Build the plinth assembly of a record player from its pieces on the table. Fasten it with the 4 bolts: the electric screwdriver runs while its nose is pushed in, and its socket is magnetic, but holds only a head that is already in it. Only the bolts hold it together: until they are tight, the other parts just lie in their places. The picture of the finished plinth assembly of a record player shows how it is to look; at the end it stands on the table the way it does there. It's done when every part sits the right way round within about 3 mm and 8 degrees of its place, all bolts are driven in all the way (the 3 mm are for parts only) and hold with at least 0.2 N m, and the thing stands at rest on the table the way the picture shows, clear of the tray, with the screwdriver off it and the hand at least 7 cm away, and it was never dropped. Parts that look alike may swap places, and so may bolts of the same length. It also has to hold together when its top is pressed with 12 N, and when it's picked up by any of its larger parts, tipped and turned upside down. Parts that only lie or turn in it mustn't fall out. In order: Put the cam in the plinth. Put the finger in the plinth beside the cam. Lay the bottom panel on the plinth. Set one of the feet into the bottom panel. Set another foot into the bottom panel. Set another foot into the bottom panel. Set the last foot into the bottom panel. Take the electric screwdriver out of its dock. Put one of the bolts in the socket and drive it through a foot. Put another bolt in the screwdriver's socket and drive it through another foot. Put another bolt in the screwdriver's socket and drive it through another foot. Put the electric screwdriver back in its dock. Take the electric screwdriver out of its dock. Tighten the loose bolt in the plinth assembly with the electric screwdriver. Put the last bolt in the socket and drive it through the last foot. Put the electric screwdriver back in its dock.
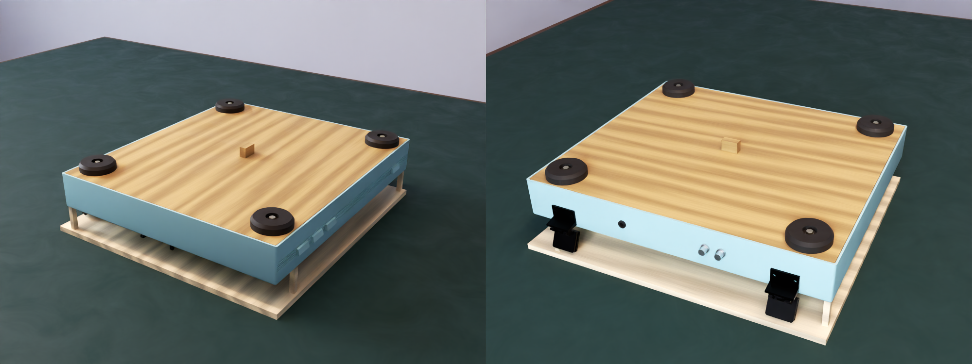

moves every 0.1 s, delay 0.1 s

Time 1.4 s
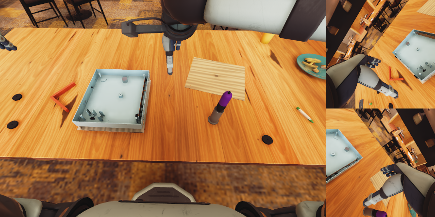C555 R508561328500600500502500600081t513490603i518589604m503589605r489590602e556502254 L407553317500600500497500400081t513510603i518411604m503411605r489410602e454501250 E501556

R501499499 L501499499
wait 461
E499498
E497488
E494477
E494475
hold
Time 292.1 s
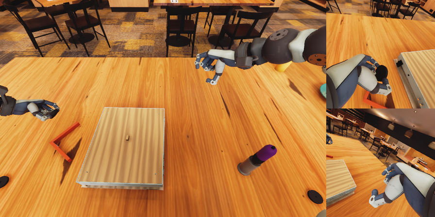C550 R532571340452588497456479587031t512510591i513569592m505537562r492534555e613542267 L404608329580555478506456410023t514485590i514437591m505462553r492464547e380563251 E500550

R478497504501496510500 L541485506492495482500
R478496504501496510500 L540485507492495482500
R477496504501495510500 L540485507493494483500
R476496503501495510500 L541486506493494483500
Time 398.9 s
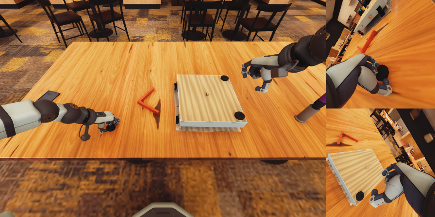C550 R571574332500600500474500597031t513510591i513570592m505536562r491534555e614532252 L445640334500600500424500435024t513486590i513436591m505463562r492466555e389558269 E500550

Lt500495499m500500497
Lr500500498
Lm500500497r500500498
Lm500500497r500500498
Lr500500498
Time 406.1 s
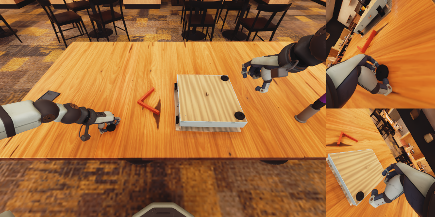C550 R571574332500600500474500597031t513510591i513570592m505536562r491534555e613532252 L445640334500600500424500435023t514485591i514437591m505462553r492464546e389558269 E500550

R491497504497503505500 L501477500501500499500
R485494506495505509500 L504467500501500496500e495495491
R480493508493506512500 L507462502501500492500t500495499
R477493509493506513500 L510465505501500486500
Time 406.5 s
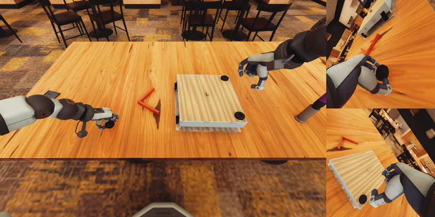C550 R567573334492600495478503597031t513510591i513570592m505536562r491534555e611531255 L445632334503600501424502435023t514485591i514437591m505462553r492464546e388557266 E500550

R476493510492507514500 L512469508502499483500
R476492511492507514500 L514472509502499482500
R476491511492507514500 L515472509502499481500
R477492510492507515500 L516473508502499481500
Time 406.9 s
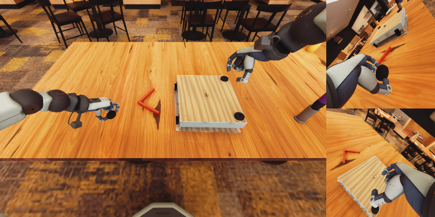C550 R556570338472595486486511598031t513510591i513570592m505536562r491534555e607529262 L451619337525597503427521435023t514485591i514437591m505462553r492464546e386558263 E500550

R477492510492507515500 L515473507502499481500
R477493511492507514500 L515473508502500481500
R476493511492507514500 L515473508502500481500
R475493511493507515500 L515473508503499481500
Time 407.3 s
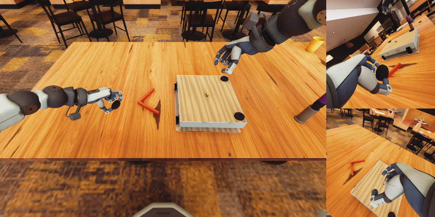C550 R545567343451584479493521598031t513510591i513570592m505536562r491534555e603530268 L458607341550586506436542435023t514485591i514437591m505462553r492464546e384562262 E500550

R476493511493507515500 L515473507503499481500
R476493510492507514500 L515474506502499481500
R476493510492507514500e492512518 L516474507502499481500i500505499
R475494510492507515500 L516474508502499481500
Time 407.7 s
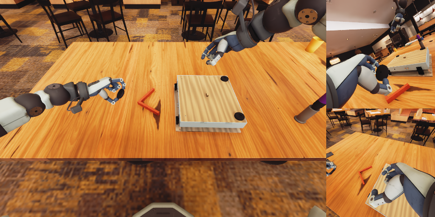C550 R534564348432569476498531595031t513510591i513570592m505536562r491534555e600533274 L465595344572569509451559436023t514485591i514437591m505462553r492464546e385565264 E500550

R476494511492507515500 L516474509502499482500
R476493510492507514500 L517475508502499482500
R475493509492507514500 L517475507503499481500
R475494509492507515500 L516475508503499481500
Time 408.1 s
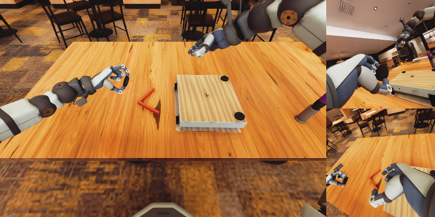C550 R523560353417551476499542591031t513510591i513570592m505536562r491534555e597537281 L473584348587548511469572438023t514485591i514437591m505462553r492464546e387568269 E500550

R475494509492507515500 L516476509502500481500
R476494509492507514500 L517476509502500481500
R475494508493507513500 L518475509502499481500
R474496505494506512500 L518474508502499481500
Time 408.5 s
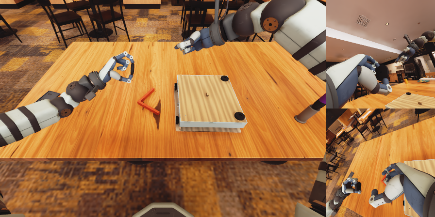C550 R512557357407529480499553585031t513510591i513570592m505536562r491534555e595543286 L479573353597522513490579440023t514485591i514437591m505462553r492464546e393573277 E500550

R473498501496504509500 L517475507502499482500e520517521
R473500499498502505500 L515476507502499483500
R475502497499501502500 L512479506502499486500
R480501496 L509484504502499489500
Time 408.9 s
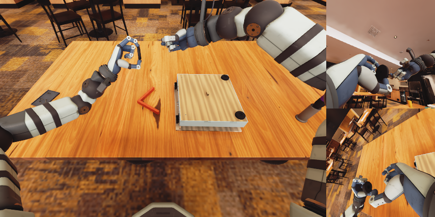C550 R500554359403516484496558581031t513510591i513570592m505536562r491534555e590545290 L486560356599495514512580442023t514485591i514437591m505462553r492464546e400578285 E500550

R487502496 L506492501501499493500
L503496500500500497500
hold
Lt501495499
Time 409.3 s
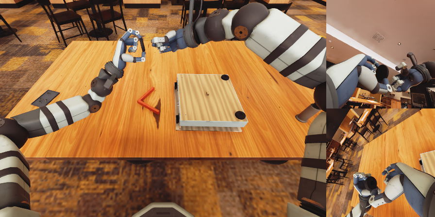C550 R494555358402515485496559581031t513510591i513570592m505536562r491534555e587545292 L489555358598484515522579443023t514485591i514437591m505462553r492464546e405580289 E500550

hold
hold
hold
hold
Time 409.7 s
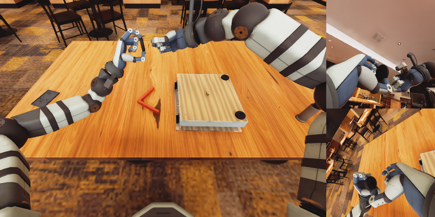C550 R494555358402515485496559581031t513510591i513570592m505536562r491534555e588545292 L489555358598484515521579443023t514485591i514437591m505462553r492464546e405580289 E500550

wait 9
Lt500495499
hold
hold
hold
hold
hold
hold
hold
R499499498
R495500498
R490500497501500500500
R486501497502499501500
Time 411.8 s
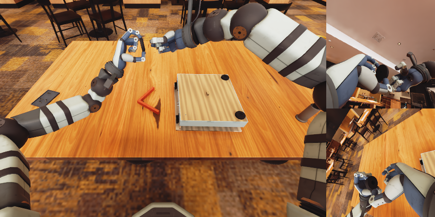C550 R492555358402515485496558581031t513510591i513570592m505536562r491534555e587545292 L489555358598484515521579443023t514485591i514437591m505462553r492464546e405580289 E500550

R484501496503499501500
R485502497
R488501498501500500500
hold
